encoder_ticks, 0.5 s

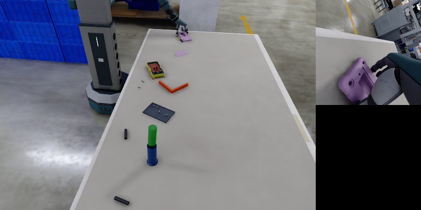R joints 88 75 70 -6 -29, 77 -698 776, -29 -13 -95, 41 -91 1, 53, tips 15 2 125, 15 94 126, 6 45 63. Torso joints 710. Base. Camera -1762 -733 1551, 74 10 -66, 14 -99 0
3054,2901,2842,1984,1721,53,15,2,125,15,94,126,6,45,63,710,0,0,2048

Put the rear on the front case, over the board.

3066,2869,2904,1986,1868,38,16,11,126,15,85,127,6,45,63,710,0,0,2048
